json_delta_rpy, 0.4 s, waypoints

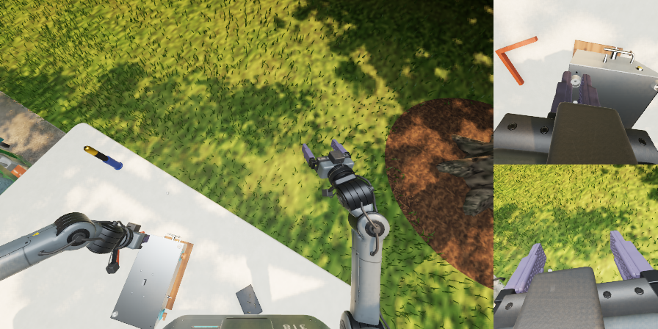R 505 -248 1183, 89 15 -43, 17 -99 0, 94. L 216 399 983, 0 0 -100, -27 -96 0, 15. Base. Head 0 69. Camera 216 0 1759, 36 0 -93, 0 -100 0

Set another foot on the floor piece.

{"right": {"position": {"x": -0.3, "y": -0.5, "z": 0.1}, "rotation": {"roll": -0.2, "pitch": 0.7, "yaw": 0.0}}, "left": {"position": {"x": 2.3, "y": -2.5, "z": -17.0}, "rotation": {"roll": 0.1, "pitch": 0.1, "yaw": -0.2}, "grip": 0.10}, "base": {"forward": 0.6, "left": 0.3, "turn_left": 0.0}, "head": {"pan": -0.1, "tilt": 0.0}}
